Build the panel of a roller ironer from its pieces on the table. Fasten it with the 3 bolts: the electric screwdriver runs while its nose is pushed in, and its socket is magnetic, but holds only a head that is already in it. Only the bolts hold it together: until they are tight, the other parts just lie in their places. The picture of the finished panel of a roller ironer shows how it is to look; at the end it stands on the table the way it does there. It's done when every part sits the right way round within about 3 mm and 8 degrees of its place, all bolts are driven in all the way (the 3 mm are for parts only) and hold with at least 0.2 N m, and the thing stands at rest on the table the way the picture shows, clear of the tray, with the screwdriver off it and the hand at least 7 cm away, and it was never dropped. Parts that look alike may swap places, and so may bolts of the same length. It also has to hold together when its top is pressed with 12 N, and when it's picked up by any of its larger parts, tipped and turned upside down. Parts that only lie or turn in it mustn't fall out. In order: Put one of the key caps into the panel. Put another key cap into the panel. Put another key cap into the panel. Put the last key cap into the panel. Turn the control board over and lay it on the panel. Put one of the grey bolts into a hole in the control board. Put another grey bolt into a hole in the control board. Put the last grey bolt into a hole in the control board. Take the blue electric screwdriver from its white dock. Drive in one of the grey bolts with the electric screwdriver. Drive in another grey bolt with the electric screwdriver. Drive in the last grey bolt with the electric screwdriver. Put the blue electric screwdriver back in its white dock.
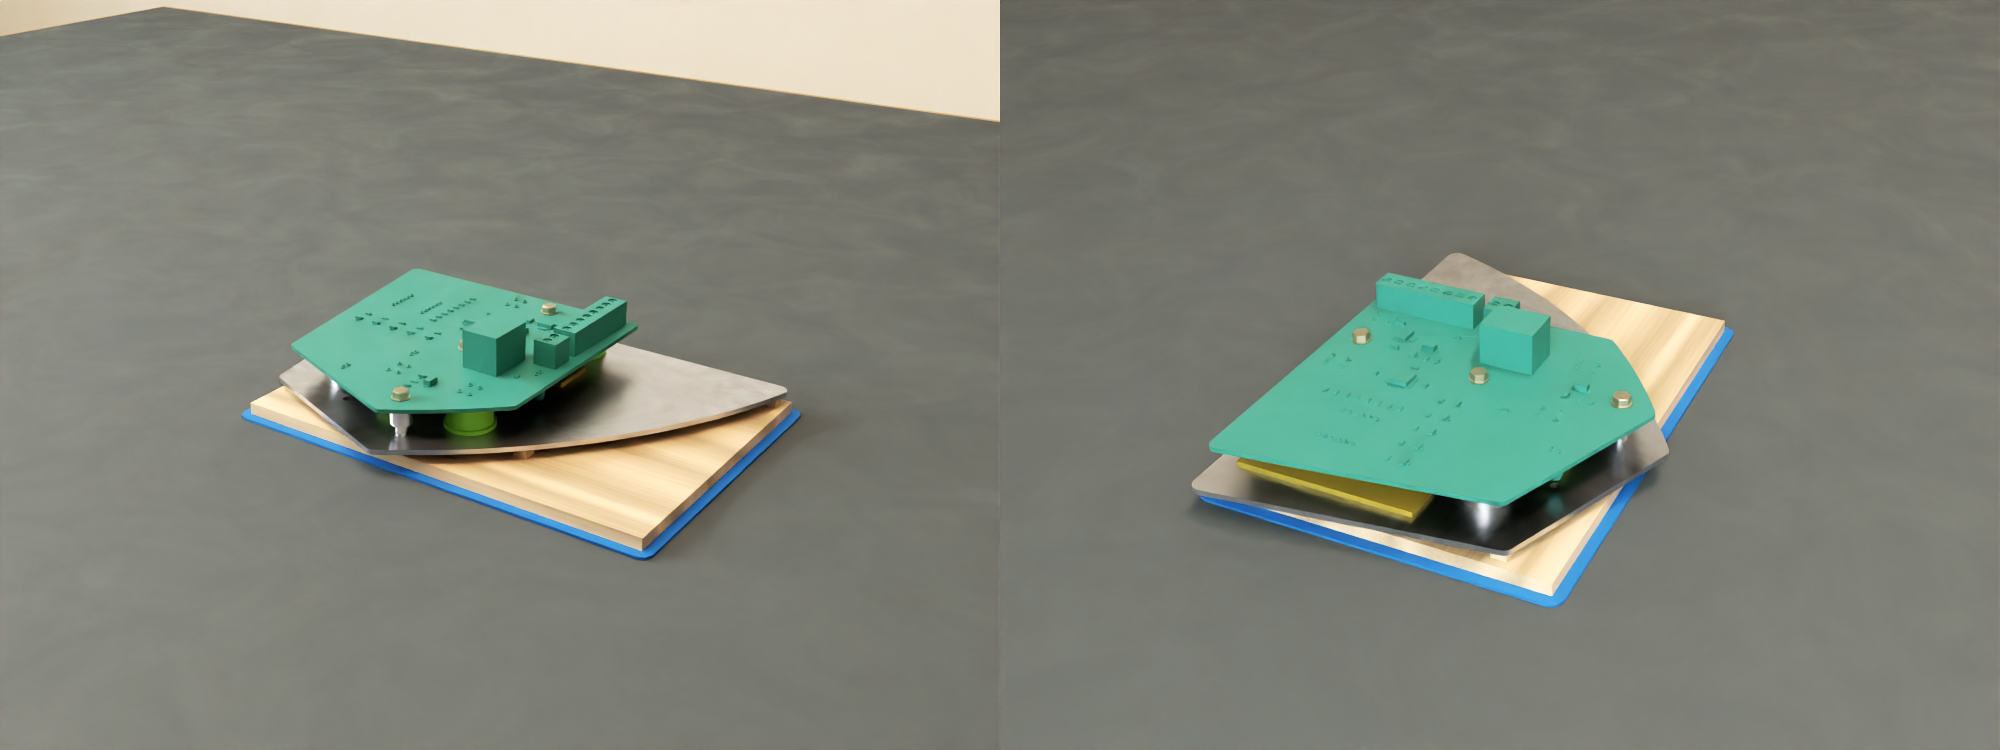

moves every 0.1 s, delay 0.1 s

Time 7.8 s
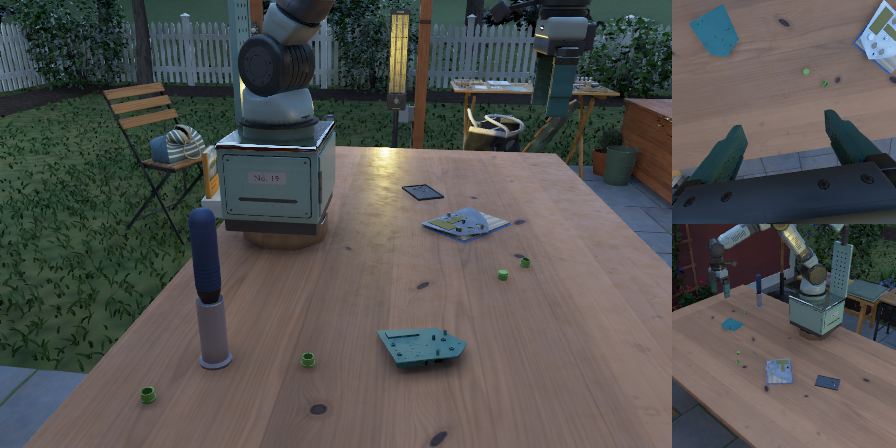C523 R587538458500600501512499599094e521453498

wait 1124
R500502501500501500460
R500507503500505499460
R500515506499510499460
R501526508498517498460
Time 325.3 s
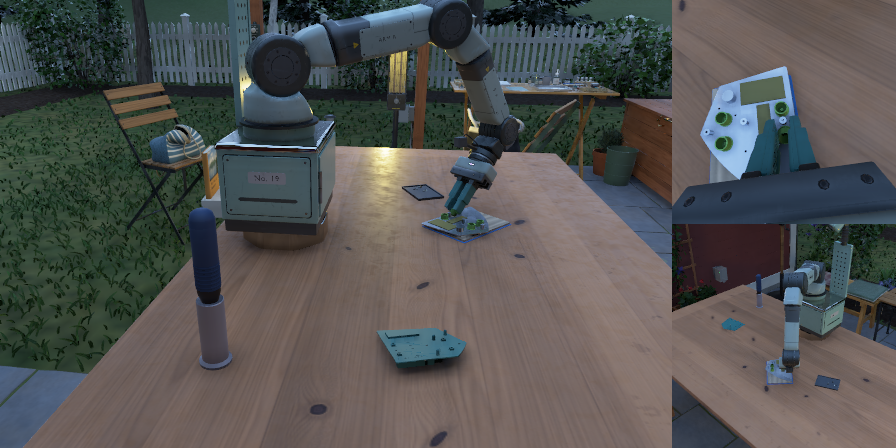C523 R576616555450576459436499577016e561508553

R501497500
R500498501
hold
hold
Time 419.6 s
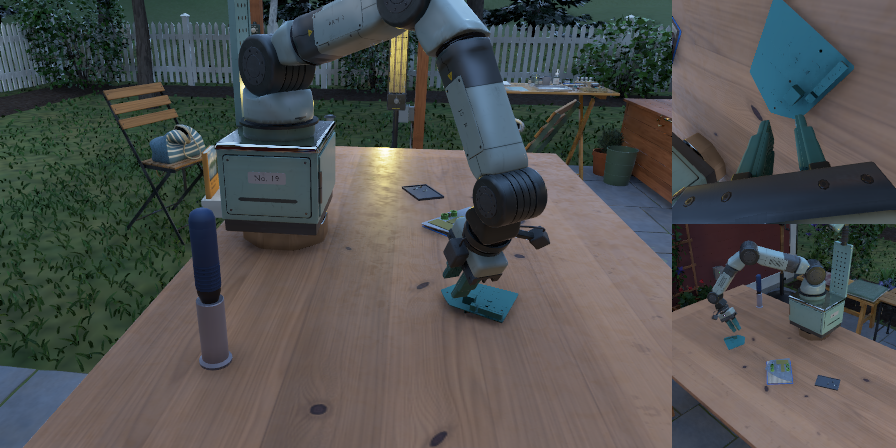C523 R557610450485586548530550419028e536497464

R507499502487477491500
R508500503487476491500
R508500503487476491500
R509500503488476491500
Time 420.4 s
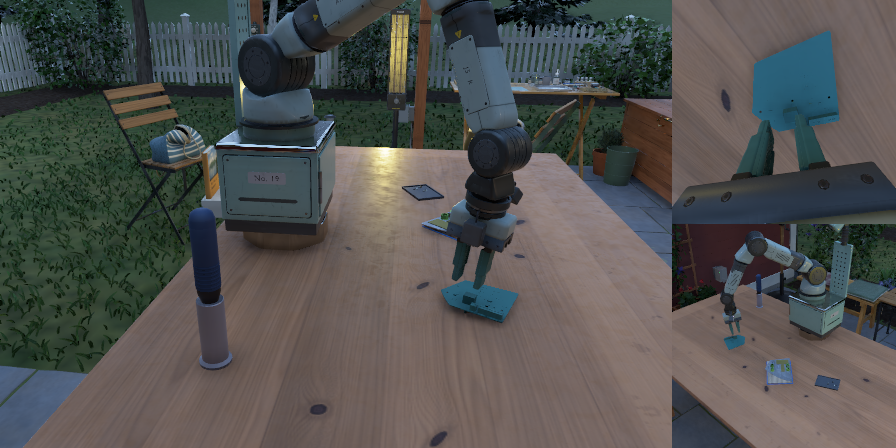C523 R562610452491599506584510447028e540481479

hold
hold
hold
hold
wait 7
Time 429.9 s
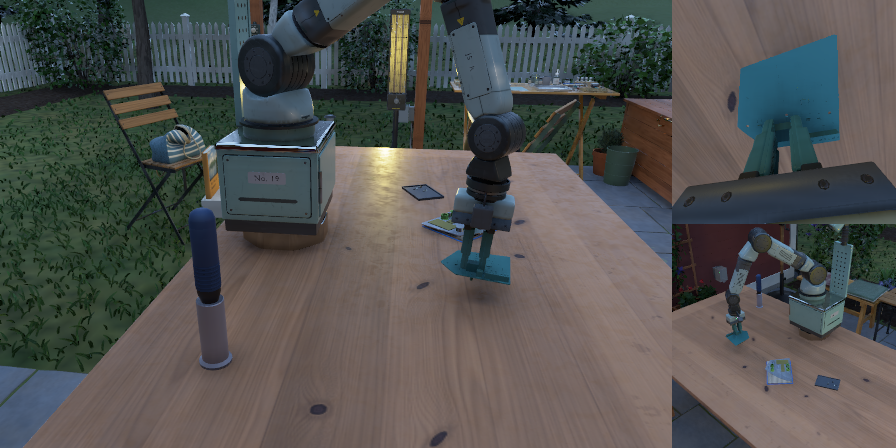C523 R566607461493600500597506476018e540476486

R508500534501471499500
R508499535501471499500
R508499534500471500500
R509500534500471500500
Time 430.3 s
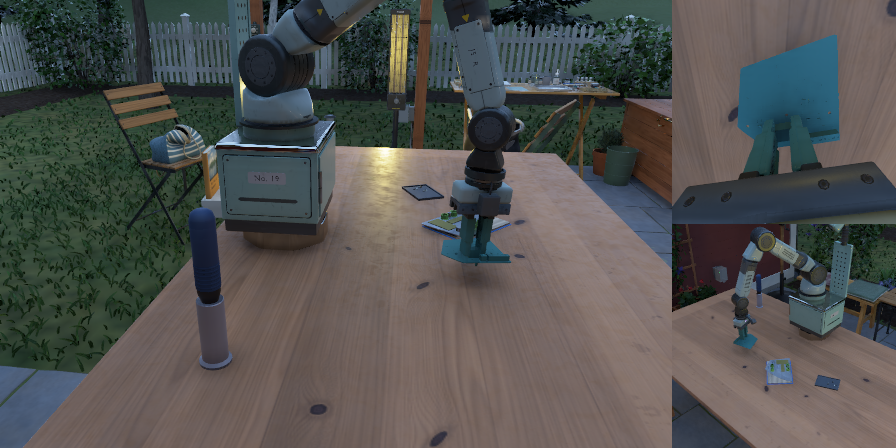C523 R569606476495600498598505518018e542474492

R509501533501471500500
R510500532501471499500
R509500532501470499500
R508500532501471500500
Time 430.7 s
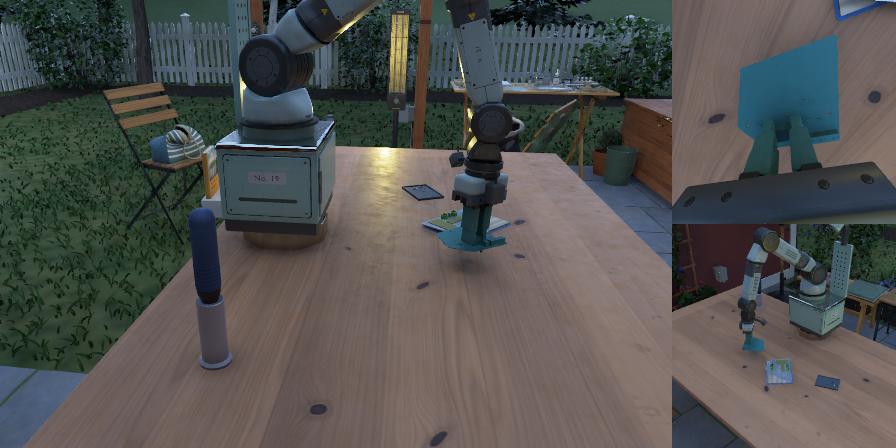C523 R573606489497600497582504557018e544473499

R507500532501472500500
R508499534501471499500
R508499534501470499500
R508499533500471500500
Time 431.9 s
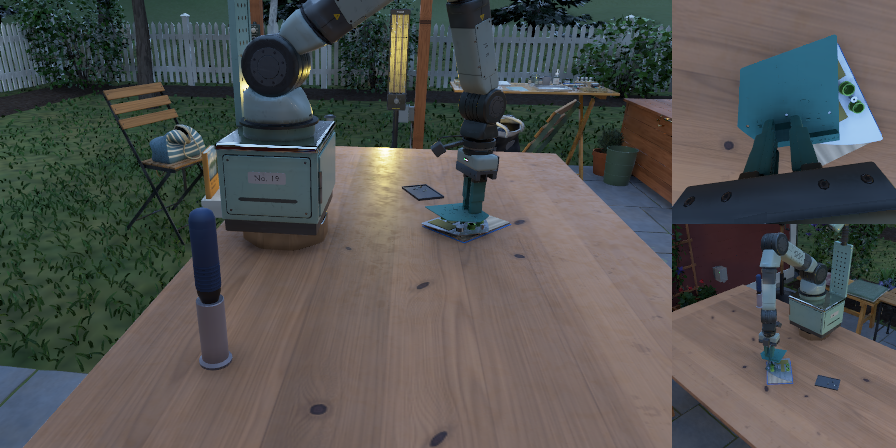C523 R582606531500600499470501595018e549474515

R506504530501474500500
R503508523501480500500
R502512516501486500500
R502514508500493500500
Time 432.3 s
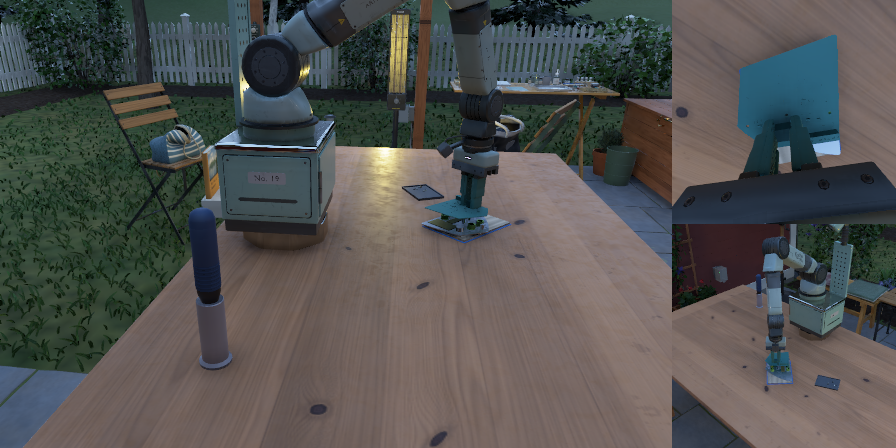C523 R584608542500600500440500580018e552477519

R502513503
R501509500
R500505500
R500502500
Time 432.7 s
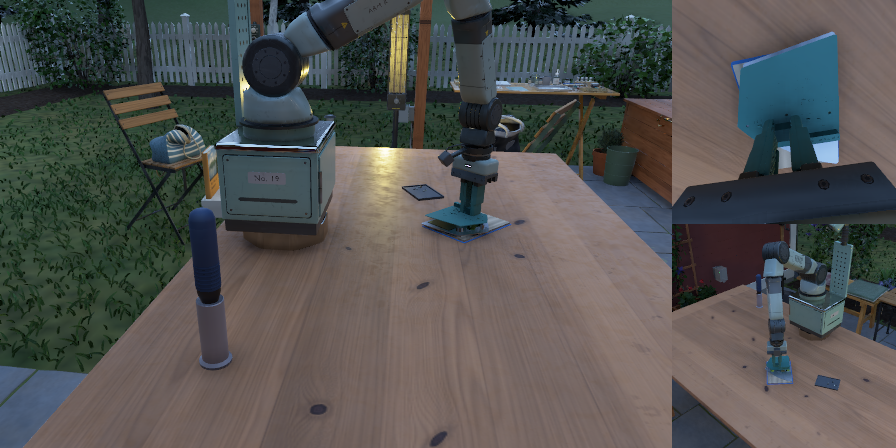C523 R584613543500600500437500577018e555481521

hold
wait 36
R500501500
R501502500
R501503501
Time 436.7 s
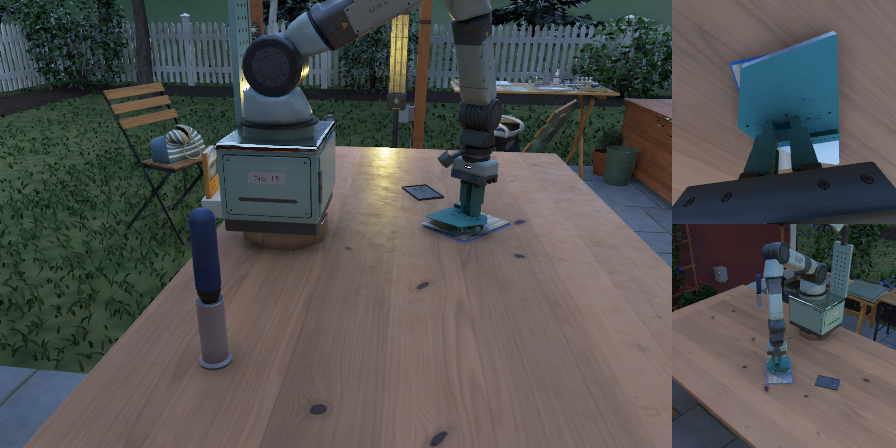C523 R584614543500600500437500578018e555482521

R500503501
hold
R500501500
R500501500
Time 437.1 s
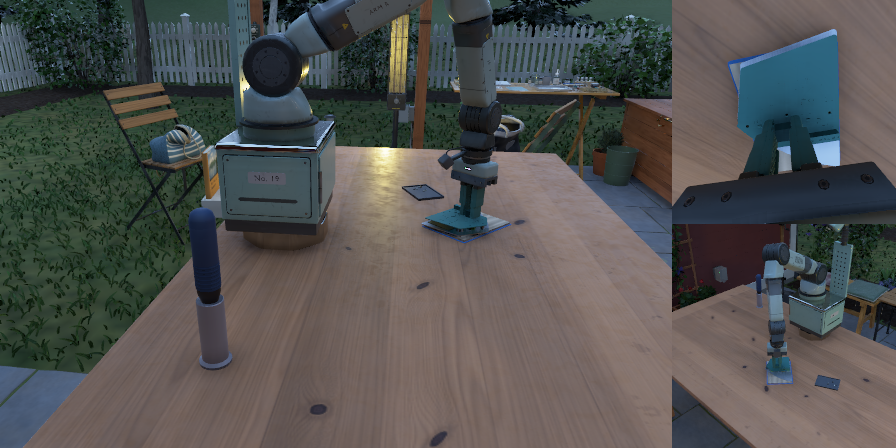C523 R584615543500600500437500578018e556483522

hold
hold
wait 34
R500500500500500500514
R500500500500500500510
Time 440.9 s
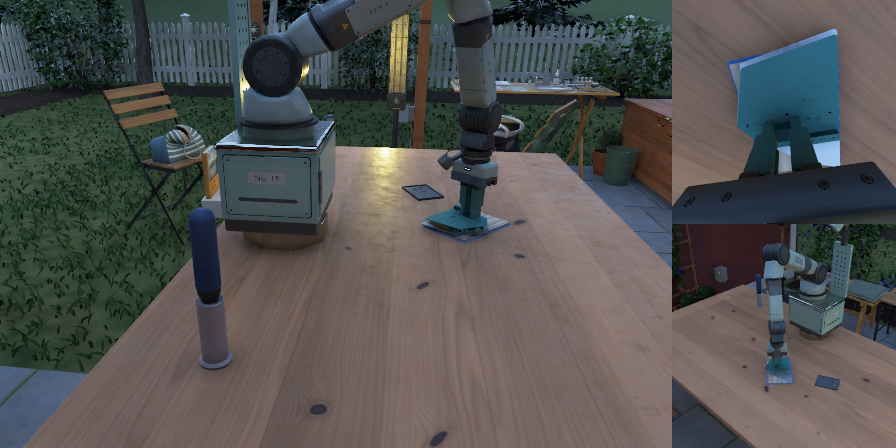C523 R584615543500600500437500578018e556483522

hold
hold
hold
hold
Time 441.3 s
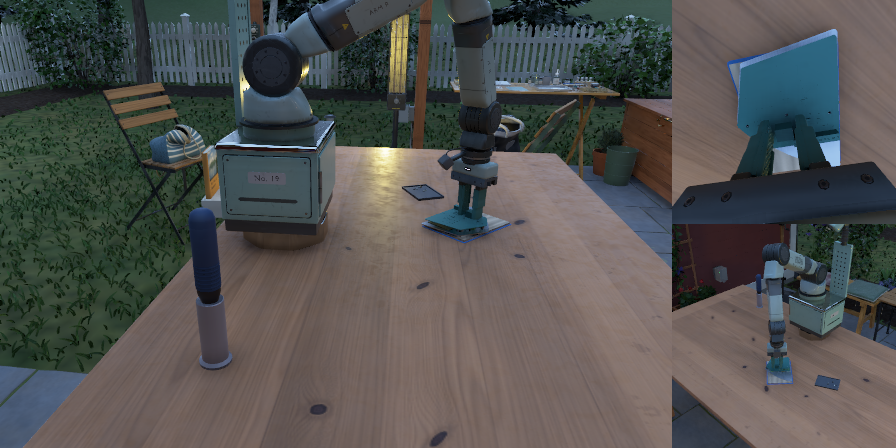C523 R584615543500600500437500578028e556483522

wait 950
R500499500
R500497500
R500492501
R500485502500501501500
R498483506499504504500
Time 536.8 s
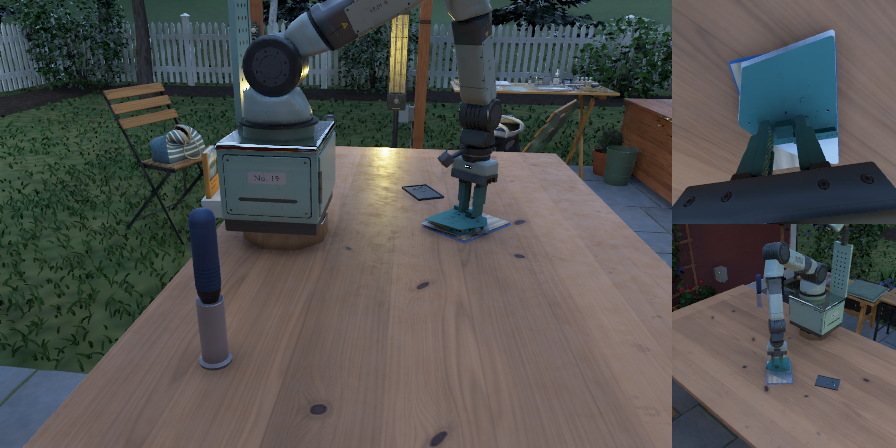C523 R584613544500600500437500578028e555482522

R495486514498508507500
R492492523496513511496
R491498530495518514500e510517514
R490503535494520516500
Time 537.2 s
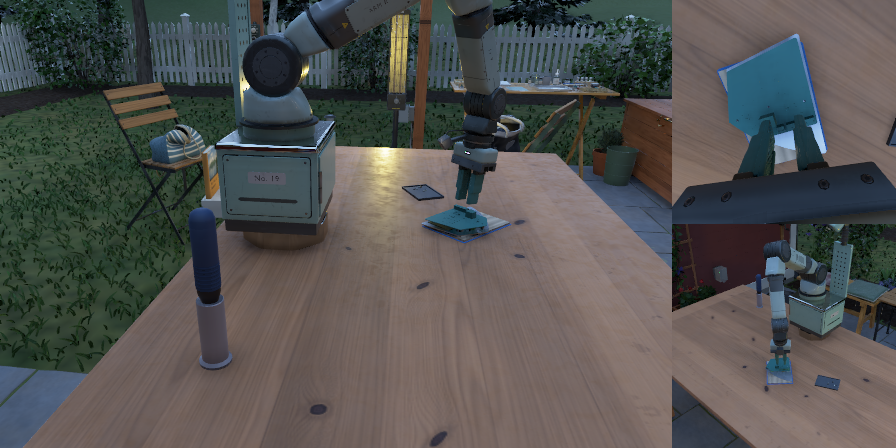C523 R582608551488599497449497586024e554480523

R489504536494520517500
R488504537494520518500
R488504538495521518500
R488504539495521518500
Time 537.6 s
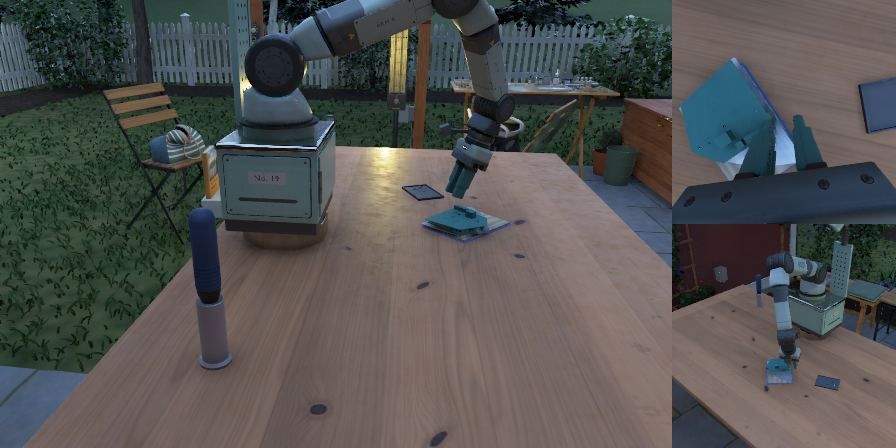C523 R577609565463593495477496597024e560491531

R489503539497521517500
R490503540499521517500
R490503541502521517500
R490502542505521518500
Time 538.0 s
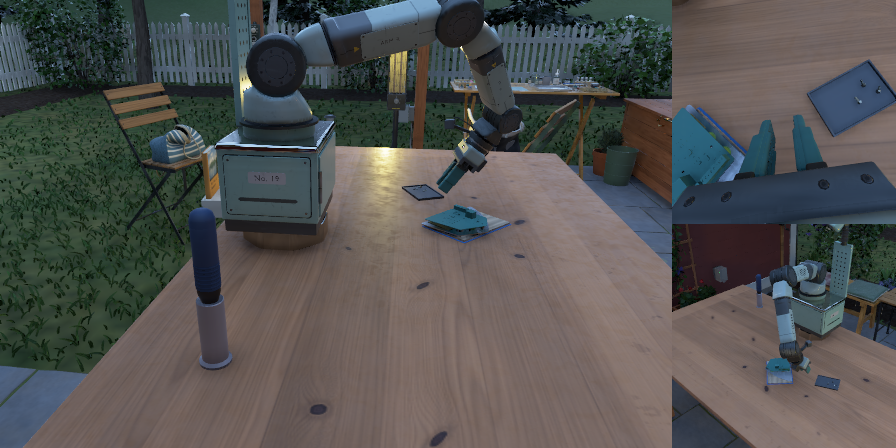C523 R573610582441580507508498600024e564504538

R491501541507521517500
R492502542507521517500
R493502542507520517500
R493502541506520517500e503534495
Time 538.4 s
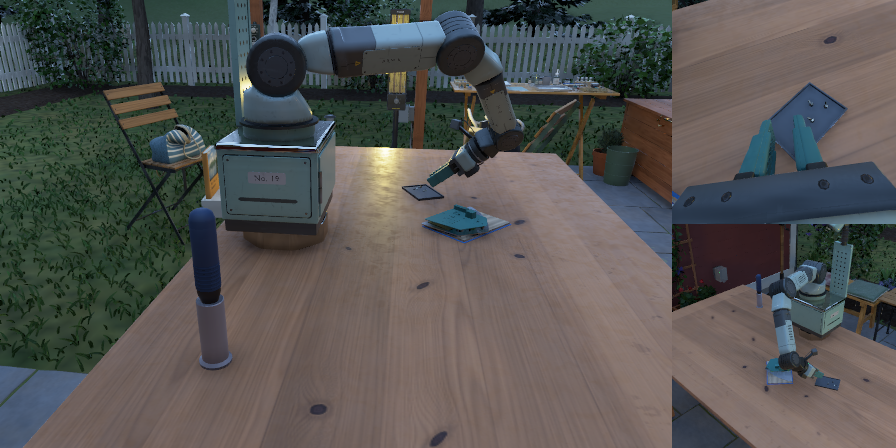C523 R569610599429563532537495593024e566518539

R493502538506520516500
R495502532505517513500
R497502523504512509500
R498501514503508505500
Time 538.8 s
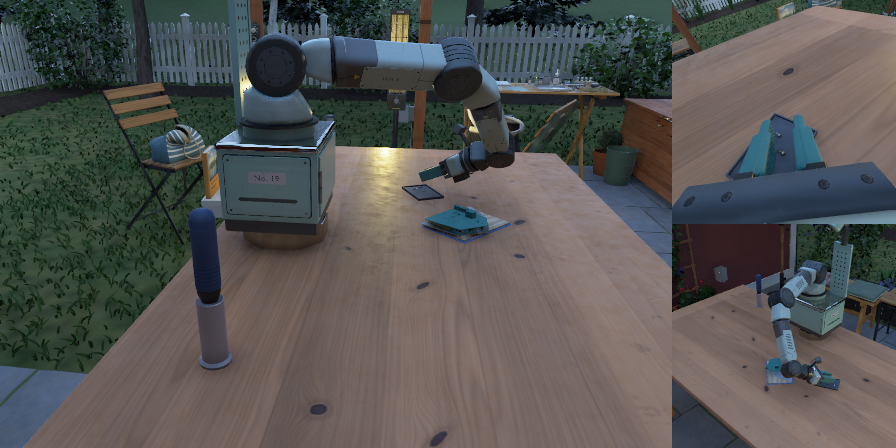C523 R567611614428544554560499580024e567531538

hold
R500500501
R500500501500500500500
hold
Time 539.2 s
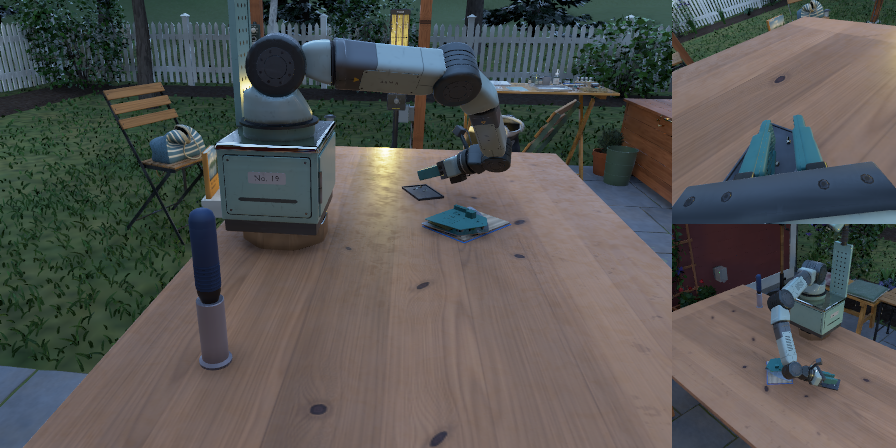C523 R567611616430541558564500577024e566533537

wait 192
R500500500500500500489
R499502500
R498505501
R497509503500501500500
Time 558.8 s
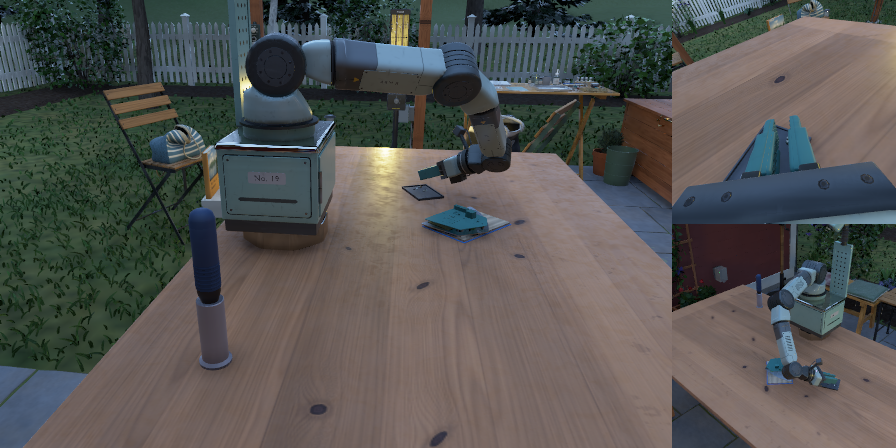C523 R566611616430541558564500577013e566534537

R496511505
R497510504500501500500
R499508502
R500505500
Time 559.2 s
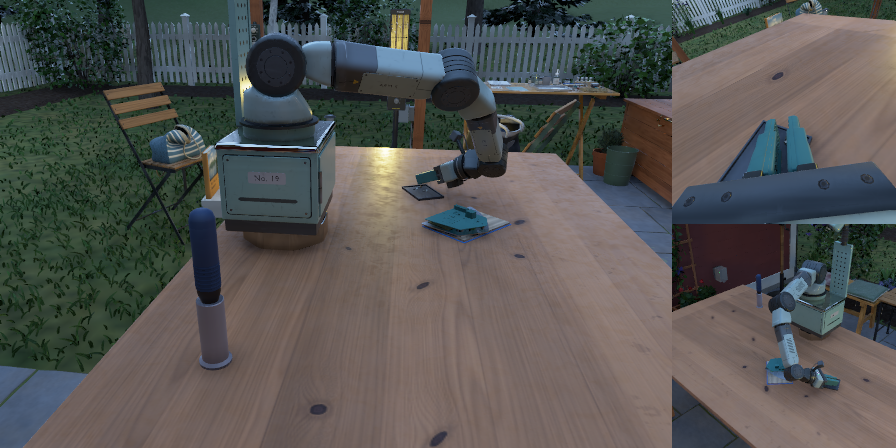C523 R565615618430541559565500576013e566536538

R500503500
R500503499
R499503499
R499503499
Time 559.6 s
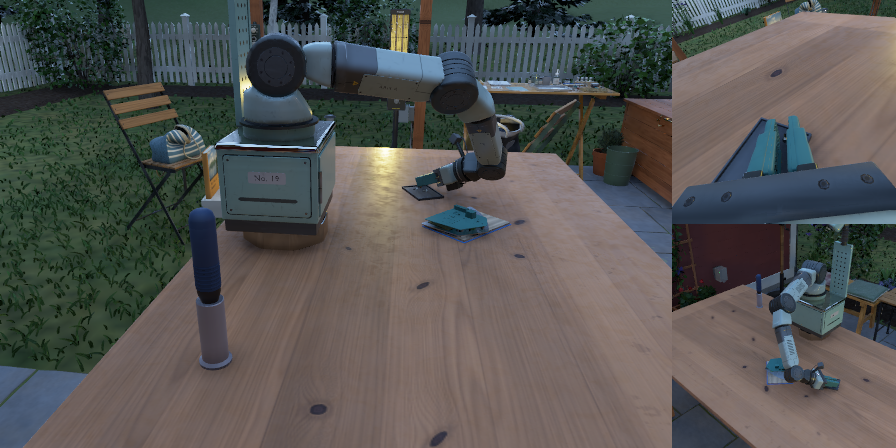C523 R565617618430541559565500576013e566538538

hold
hold
R500500500500500500487
hold
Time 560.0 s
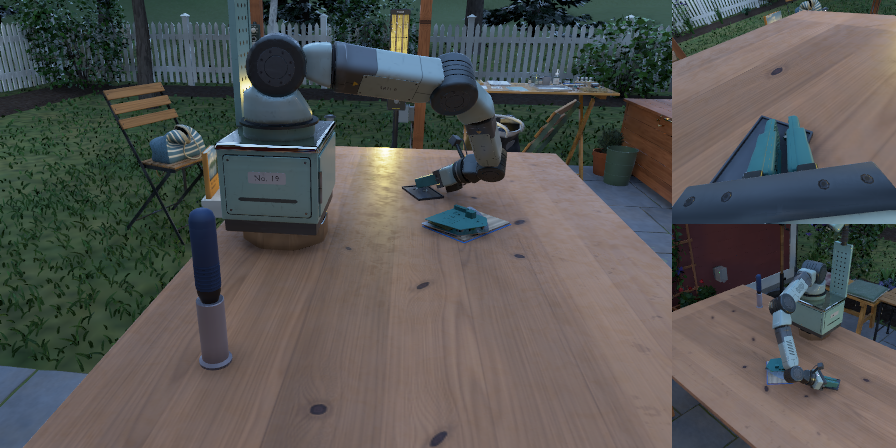C523 R565618618430541559565500576013e566538538

hold
hold
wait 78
R500496500
R500490499
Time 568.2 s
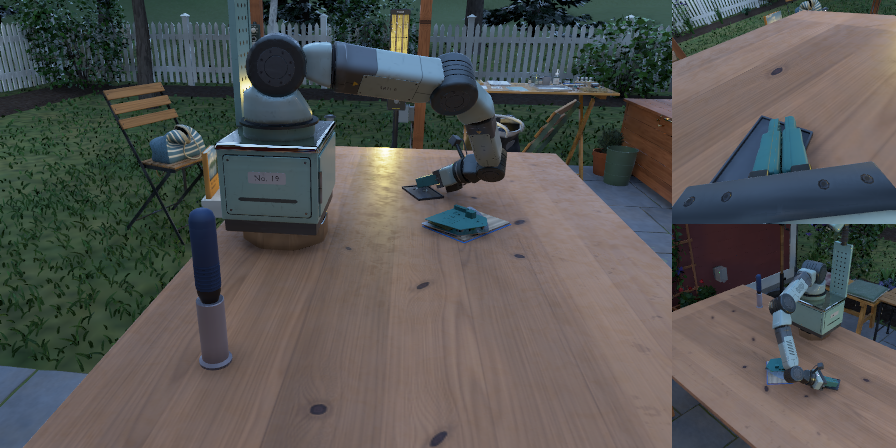C523 R565618618430541559565500576006e566538538

R501483496499499498500
R502481491498496496500
R502484481496491492500
R502489471495487488500
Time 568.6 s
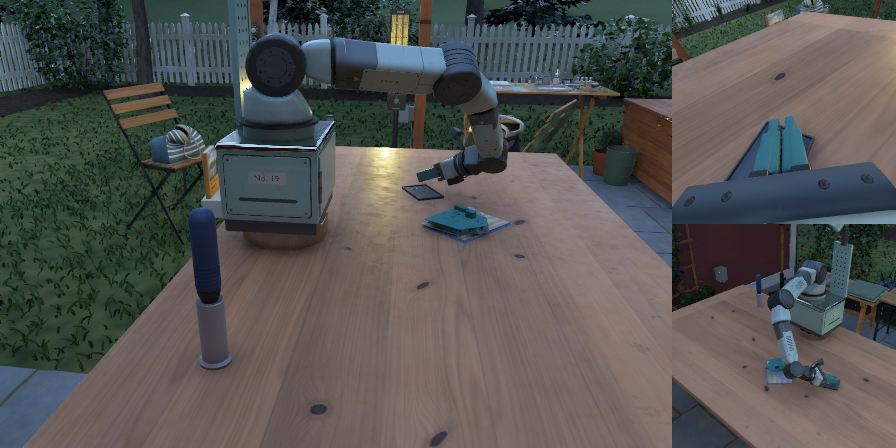C523 R565612616430543557563499578006e567532537

R502494462493483485500
R503497455492480482500
R504498452492479481500
R506498452492479481500
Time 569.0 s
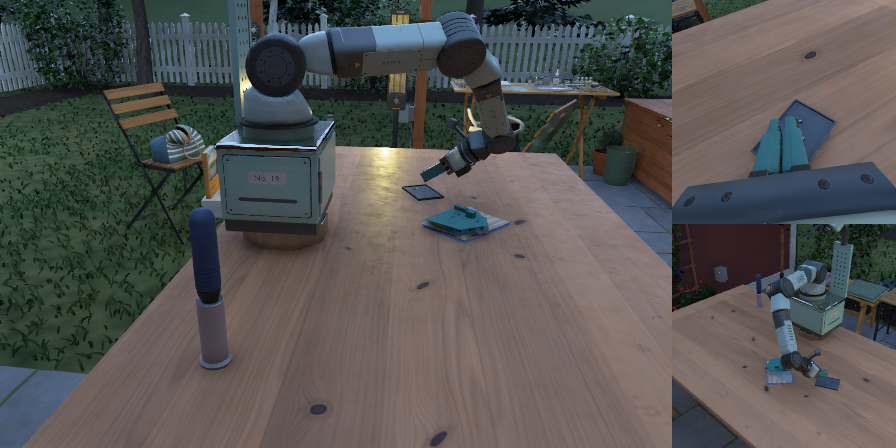C523 R566609601431562537544495590006e566517536

R507498452492480482500e492463499
R508499452493480481500
R508500453496480480500
R509499453499479480500
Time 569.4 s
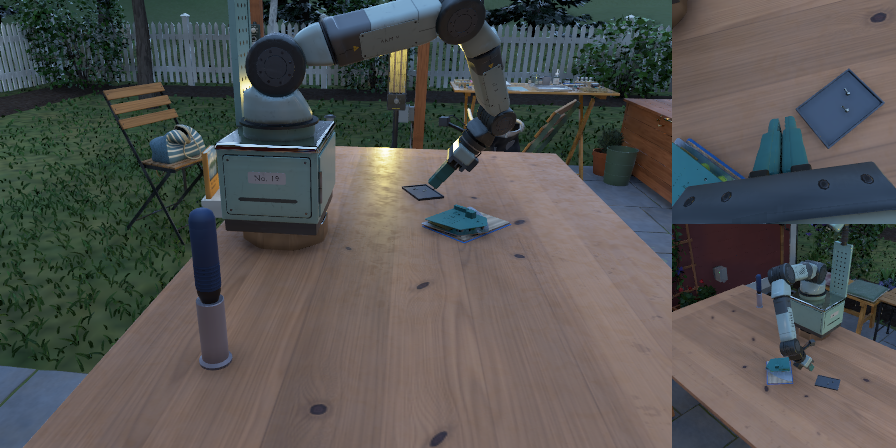C523 R569609581444582512516497599006e563501535

R509498453501480480500
R508497454503480480500
R509497455503480479500
R511497457503481480500
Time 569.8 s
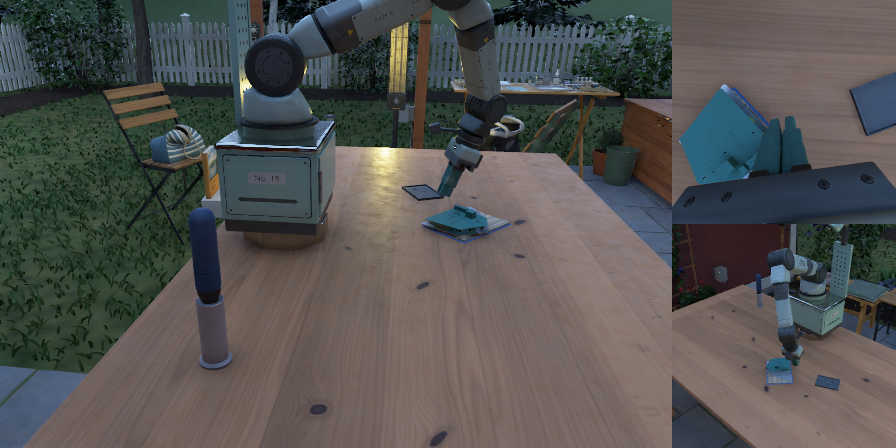C523 R572608562469595500485495599006e557485530

R511498459503481481500
R509500462503482483500
R506505473503487488500
R505508484502492492500
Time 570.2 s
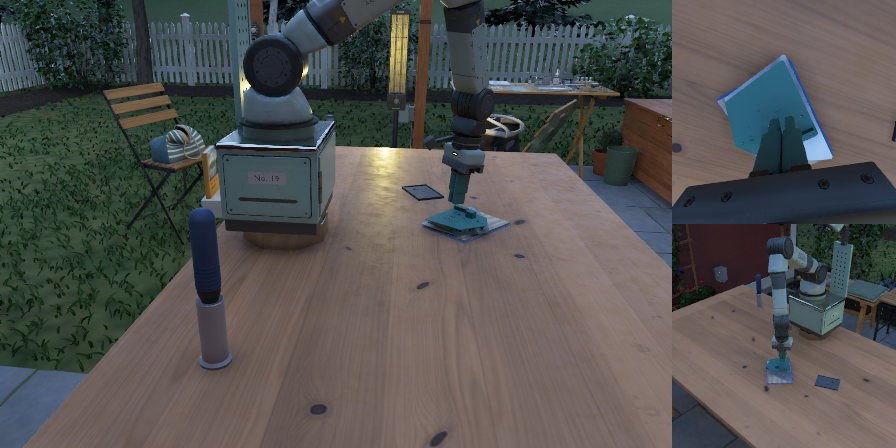C523 R577608545495600500458498591006e551475524

R503510494
R502508499
R501505500
hold
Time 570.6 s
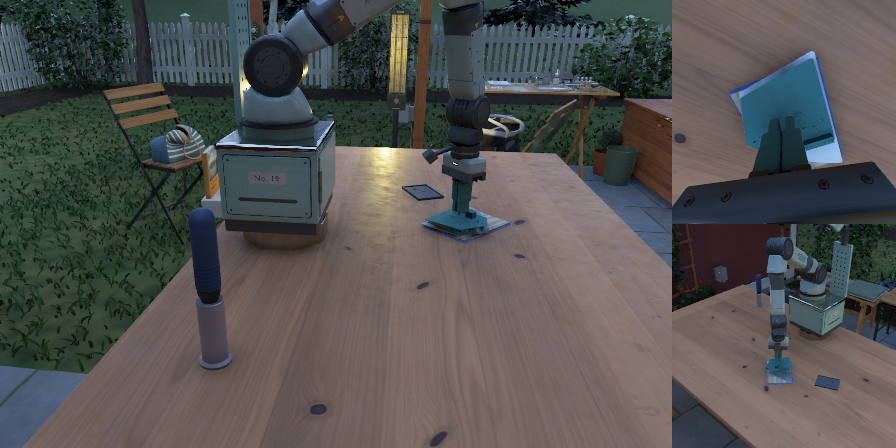C523 R578611541502600502452500588006e552476524

hold
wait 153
R500501500
R500503500
R500504500
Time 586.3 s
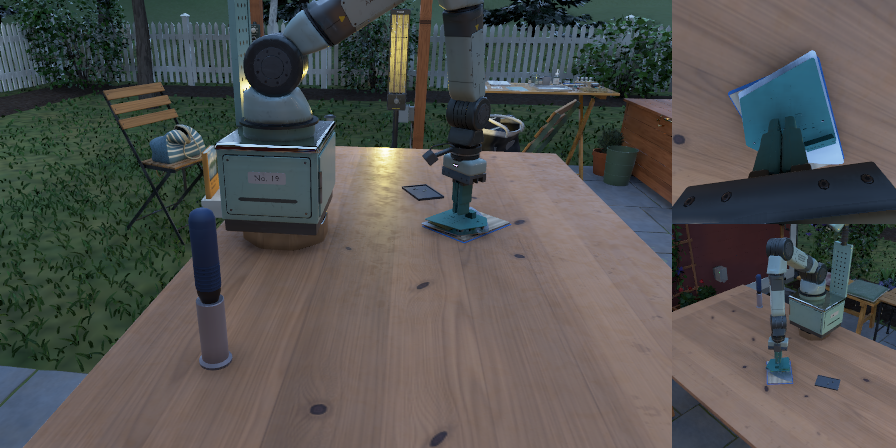C523 R578612541502600502452500588006e552477525

R500504500
R501504500
R501503500
hold
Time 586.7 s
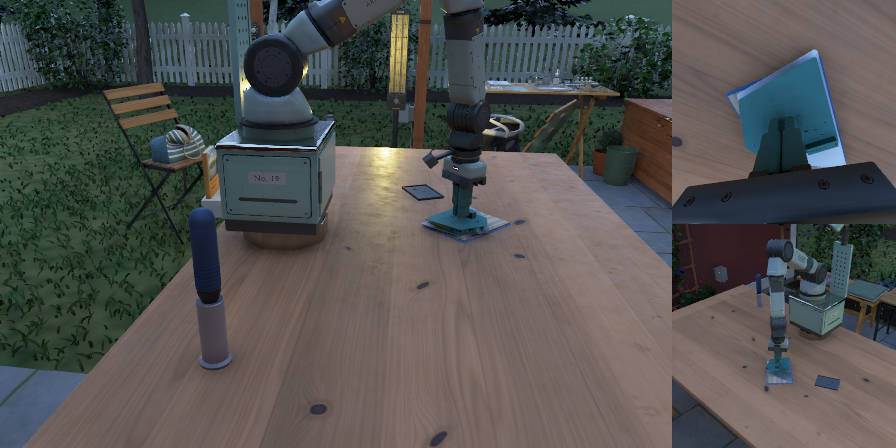C523 R578614541502600502452500588006e553478525

R500501500
hold
hold
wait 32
R500500501499501501500
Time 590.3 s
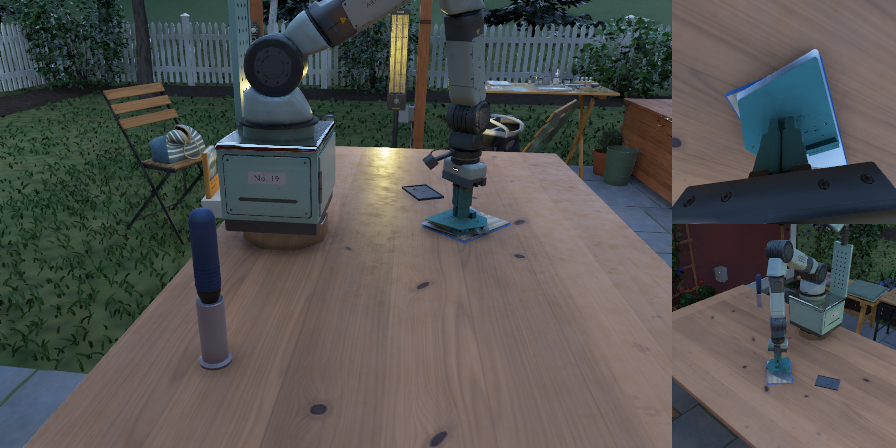C523 R578614541502600502452500588006e553479525

hold
hold
hold
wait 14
R500501500
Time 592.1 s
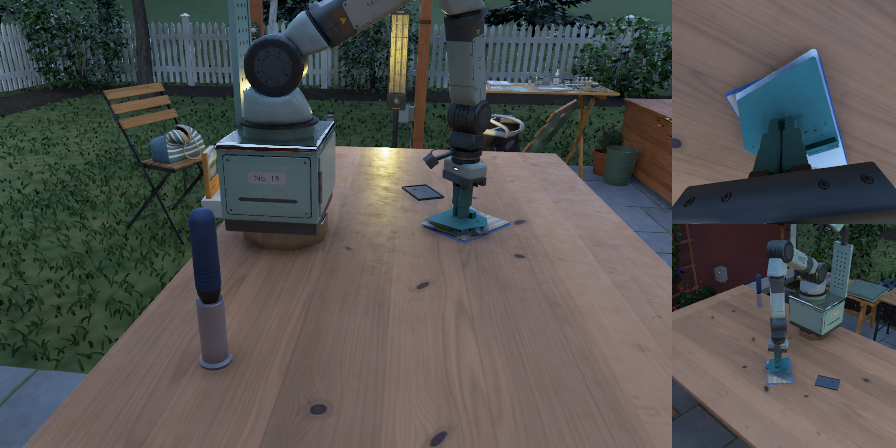C523 R578614541502600501453500588006e553479526

R500502501
R500502501
hold
hold
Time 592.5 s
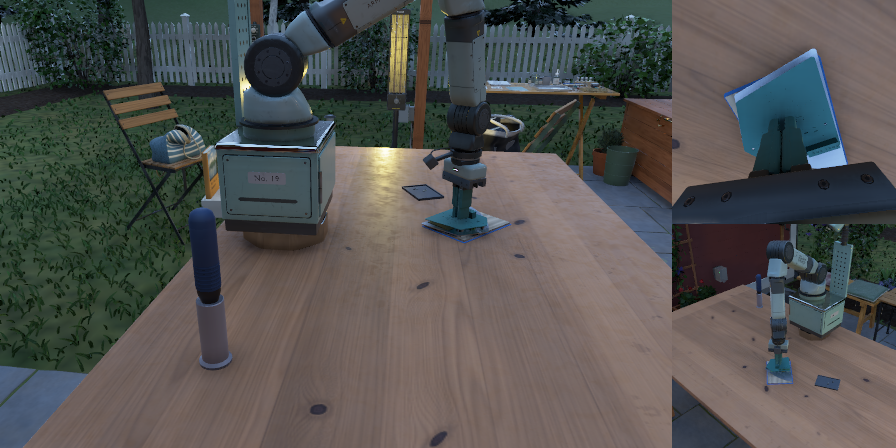C523 R578615541502600501453500588006e554479526

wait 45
R500500499501500499500
R499500499501500497500
hold
hold
hold
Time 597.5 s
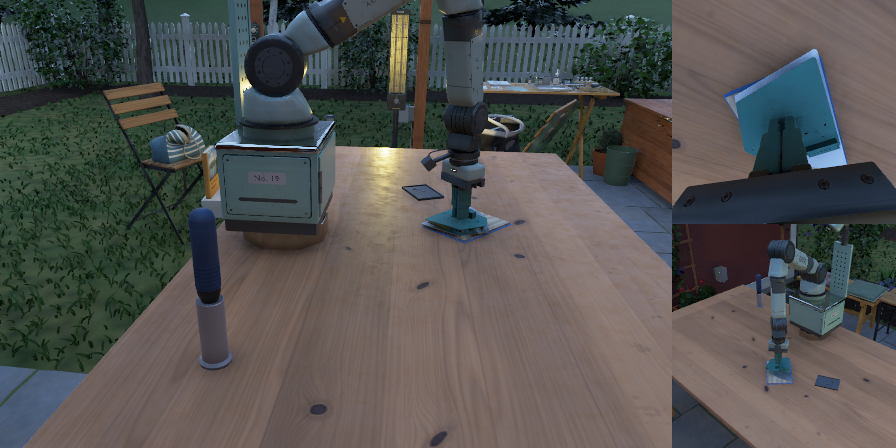C523 R578615541504600502453500588006e553479528

hold
hold
hold
hold
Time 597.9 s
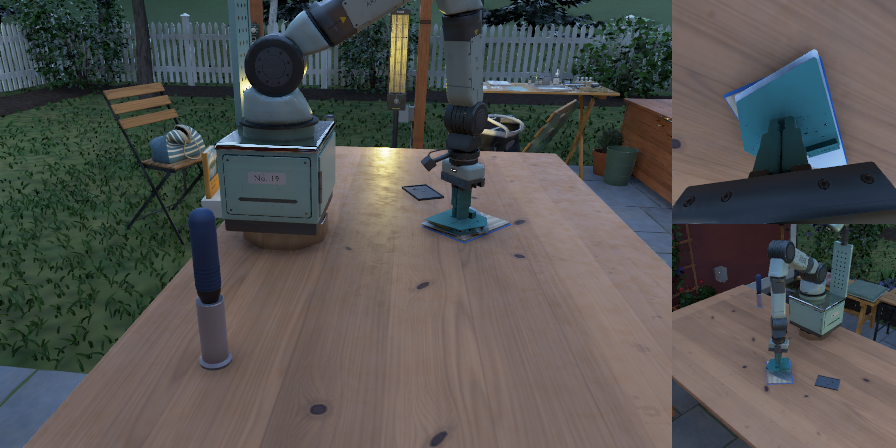C523 R578615541504600502453501588006e553479528

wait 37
R500500500500500500515
R500500500500500500507
hold
hold
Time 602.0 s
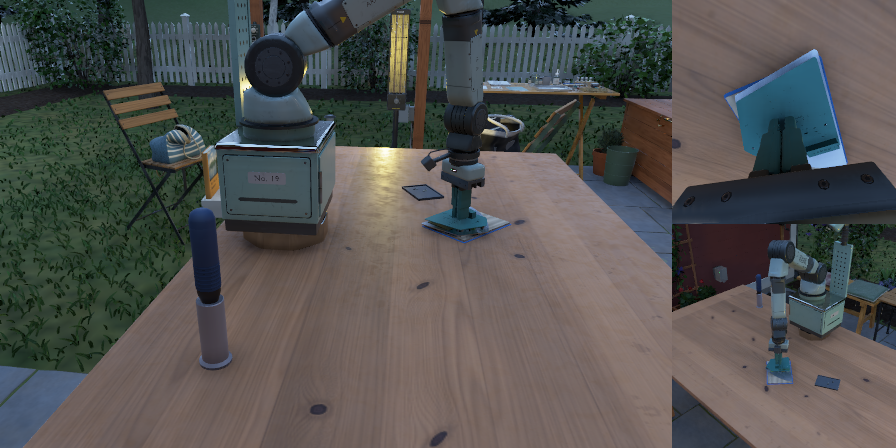C523 R578615541504600502453501588012e553479528

hold
hold
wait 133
R500498500
R500496500
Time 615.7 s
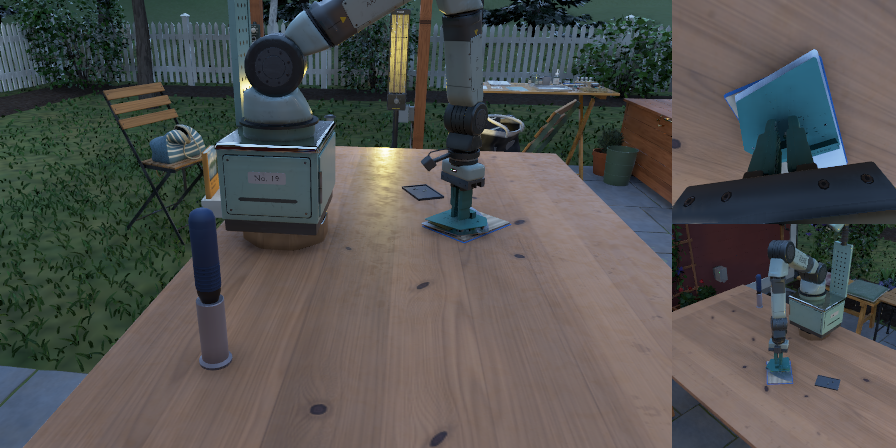C523 R578615541504600502453501588013e553479528

R500492500
R500489501
R499487503500496500500
R499488506500492500511
